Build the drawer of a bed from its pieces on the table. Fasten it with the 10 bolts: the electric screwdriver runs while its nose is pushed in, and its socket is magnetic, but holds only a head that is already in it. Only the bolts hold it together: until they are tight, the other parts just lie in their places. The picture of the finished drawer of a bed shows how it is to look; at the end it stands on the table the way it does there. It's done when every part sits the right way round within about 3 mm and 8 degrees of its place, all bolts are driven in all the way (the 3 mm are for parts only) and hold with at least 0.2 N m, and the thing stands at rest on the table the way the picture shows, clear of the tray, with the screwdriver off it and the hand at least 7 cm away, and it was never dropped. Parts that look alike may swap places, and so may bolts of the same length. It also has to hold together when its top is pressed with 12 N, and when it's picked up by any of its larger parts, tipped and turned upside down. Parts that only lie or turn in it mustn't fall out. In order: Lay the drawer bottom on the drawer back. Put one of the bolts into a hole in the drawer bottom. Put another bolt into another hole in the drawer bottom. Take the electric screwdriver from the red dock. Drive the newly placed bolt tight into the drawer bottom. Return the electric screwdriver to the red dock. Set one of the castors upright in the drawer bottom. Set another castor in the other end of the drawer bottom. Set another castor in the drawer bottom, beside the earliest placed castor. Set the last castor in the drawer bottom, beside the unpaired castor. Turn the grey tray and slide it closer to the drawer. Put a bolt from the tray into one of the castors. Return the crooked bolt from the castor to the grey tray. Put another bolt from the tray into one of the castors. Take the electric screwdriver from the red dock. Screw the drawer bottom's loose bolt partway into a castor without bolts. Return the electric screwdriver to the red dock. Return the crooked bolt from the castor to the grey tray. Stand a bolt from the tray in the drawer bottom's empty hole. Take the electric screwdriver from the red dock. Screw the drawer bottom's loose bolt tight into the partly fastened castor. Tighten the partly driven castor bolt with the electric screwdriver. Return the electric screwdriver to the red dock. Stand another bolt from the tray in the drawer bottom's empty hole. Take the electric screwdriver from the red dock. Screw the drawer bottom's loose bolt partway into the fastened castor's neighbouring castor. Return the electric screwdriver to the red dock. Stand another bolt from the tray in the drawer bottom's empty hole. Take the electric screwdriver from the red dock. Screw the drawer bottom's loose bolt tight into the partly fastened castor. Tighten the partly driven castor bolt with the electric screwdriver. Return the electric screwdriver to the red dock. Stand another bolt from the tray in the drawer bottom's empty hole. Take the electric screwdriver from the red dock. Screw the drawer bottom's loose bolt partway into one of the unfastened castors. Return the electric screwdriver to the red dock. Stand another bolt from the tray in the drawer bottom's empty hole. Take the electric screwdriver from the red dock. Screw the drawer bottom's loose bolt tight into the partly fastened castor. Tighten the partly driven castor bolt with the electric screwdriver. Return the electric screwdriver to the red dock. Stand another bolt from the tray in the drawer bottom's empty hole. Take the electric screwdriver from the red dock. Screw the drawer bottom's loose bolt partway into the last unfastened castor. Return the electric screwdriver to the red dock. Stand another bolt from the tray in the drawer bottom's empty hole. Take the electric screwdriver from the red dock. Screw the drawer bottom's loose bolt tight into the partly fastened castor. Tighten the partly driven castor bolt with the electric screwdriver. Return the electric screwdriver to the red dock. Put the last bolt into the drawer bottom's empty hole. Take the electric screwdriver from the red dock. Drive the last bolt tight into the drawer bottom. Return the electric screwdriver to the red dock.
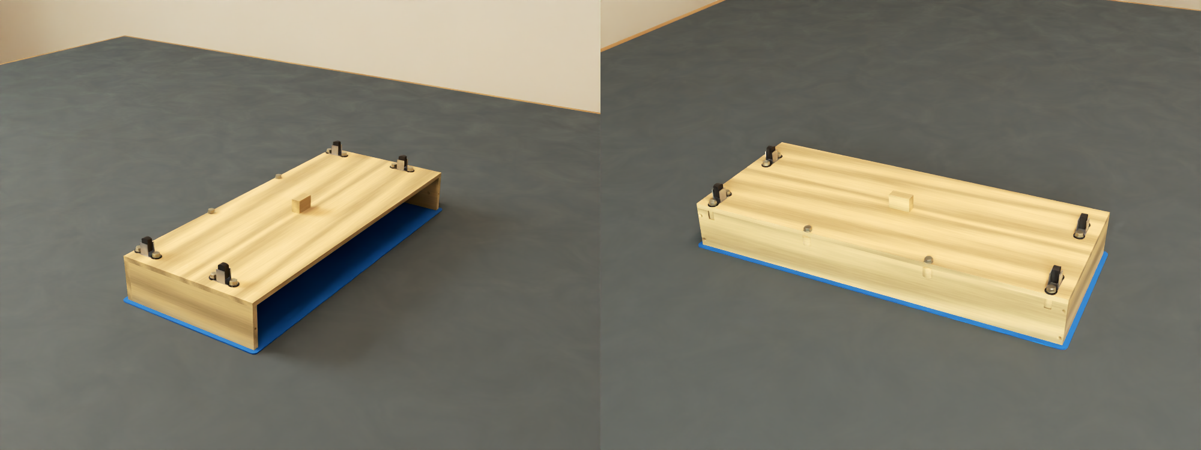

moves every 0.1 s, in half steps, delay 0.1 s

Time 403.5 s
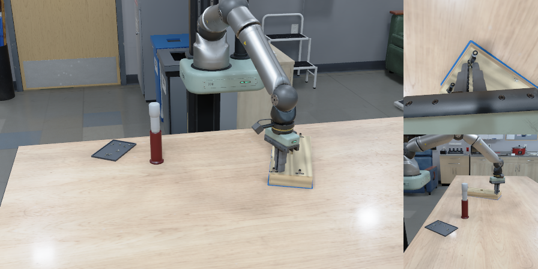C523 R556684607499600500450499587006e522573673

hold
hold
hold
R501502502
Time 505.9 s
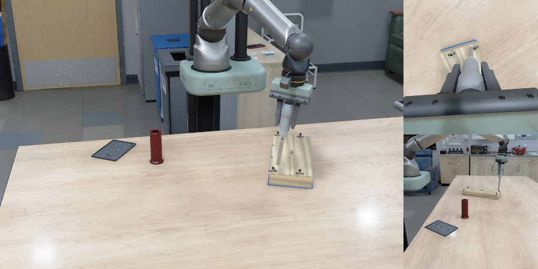C523 R557645602490599501405490528035e525562679

R500500500501480502500
R500506500501486502500
R500506500
R500502500
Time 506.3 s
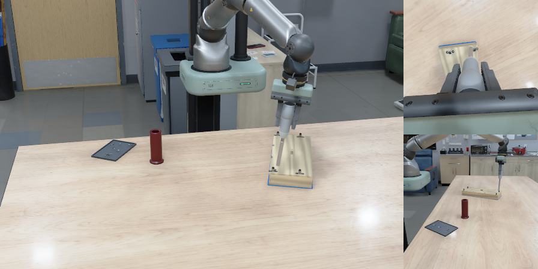C523 R557646602489599501402489518035e525562679

hold
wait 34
R500498500500498500500
R499490506499494498500
R500480516499490498500
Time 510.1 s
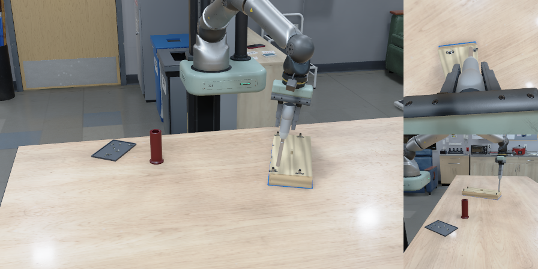C523 R557646602489599501402489517035e524561680

R498478525499482498500
R497488531500476497500
R495494535502470496500
R496496537501466494500
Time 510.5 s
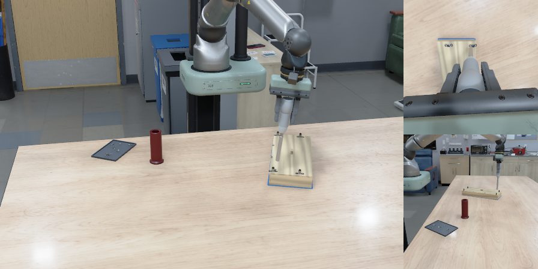C523 R557643608491600499400491502035e520553684

R496498537501466494500e467470517
R495500535502468496500
R495502532502466496500
R497500534502466496500
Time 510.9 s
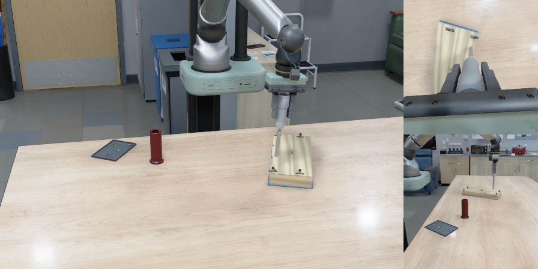C523 R555643616495600497403495476035e514547687

R495500535502468496500
R495502532502468496500
R497504528502472496500
R498504523503476497500
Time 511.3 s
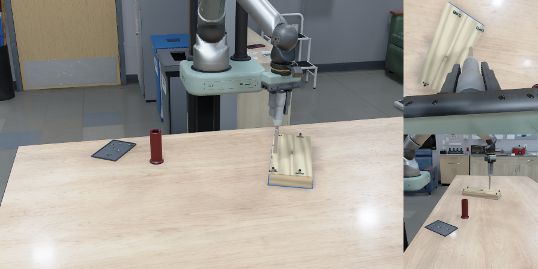C523 R555644623499600498412498452035e509543690

R500510518503482497500
R499516514502490499500
R500512510
hold
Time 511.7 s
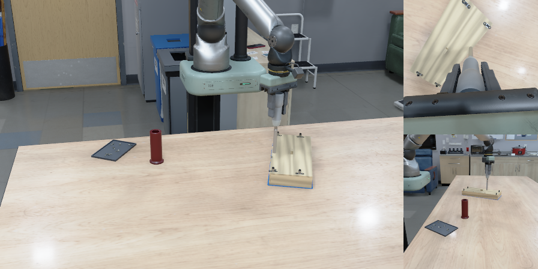C523 R554646627501600499418500443035e507543690

hold
hold
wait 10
R498502504
R493506511
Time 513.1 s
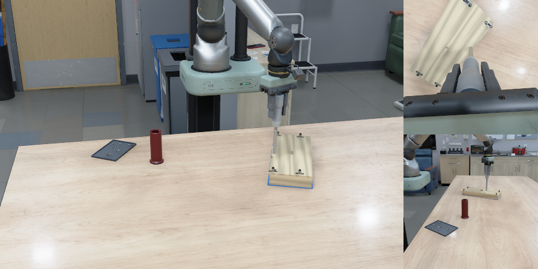C523 R554647627501600499418500443035e508543690

R492510512
R494512508
R497510505
R498506504
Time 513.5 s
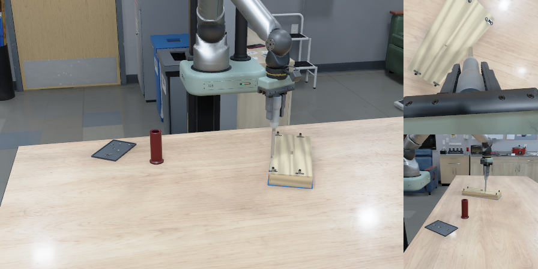C523 R553649629501600499418500443035e507542691

R498502501
R500502500
R500502500
hold
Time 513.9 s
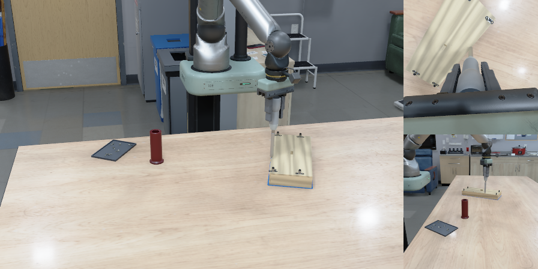C523 R553650629501600499418500443035e507543691

R498500501500488500500
R498500501500468500500
R501500502500454500500
R501498502500450500500e480512491
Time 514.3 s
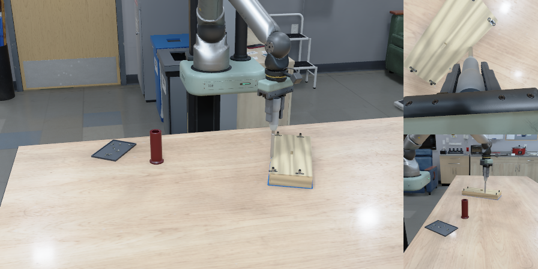C523 R553651629501600499428500430035e505543690

R501498502500448500500
R500498503500448500500
R498498501500450500500
R497498500503450500500
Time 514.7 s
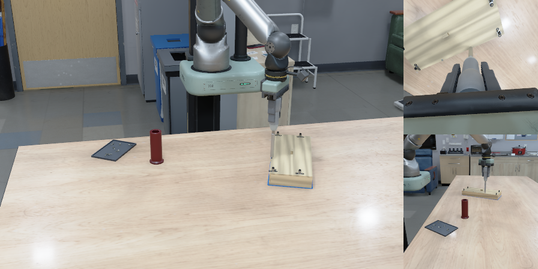C523 R553651630501600499461500408035e501545689

R500498497503450500500
R503500497500450500500
R503500500500450500500
R503498503500450500500
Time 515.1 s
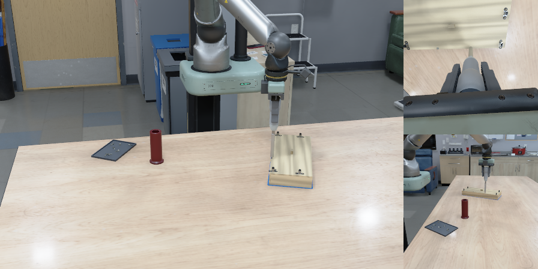C523 R553651629501600501499501400035e498548687

R501498504500450500500e479512494
R497500505499450498500
R494500502500450497500
R497498500502450499500
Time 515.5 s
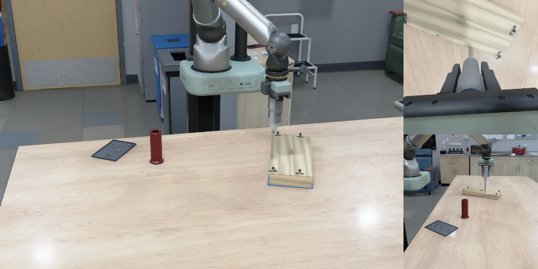C523 R553651630502600500537499407035e494551685

R500500497501460502500
hold
hold
R500500500500500500500
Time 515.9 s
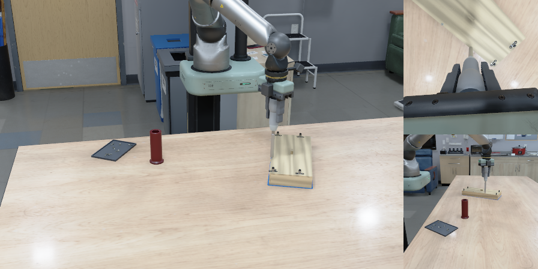C523 R553651629501600501557500418035e493552684

hold
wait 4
R498498501498498501500
R500498500498476501500
R500498500501446502500
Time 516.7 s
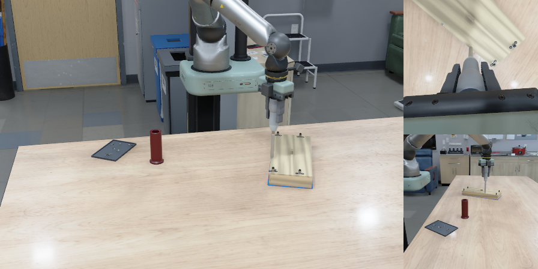C523 R553651629501600501560500420035e492553684

R500498500501432502500
R500498500500430500500
R500496500500438500500e481518492
R498496501500452500500
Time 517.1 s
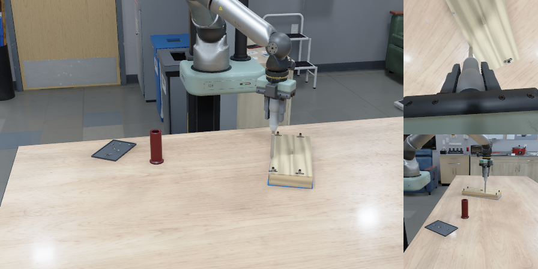C523 R553651629500600502591501458035e489557682

R498496501500466500500
R500494500500476500500
R500492500500486500500
R500490500
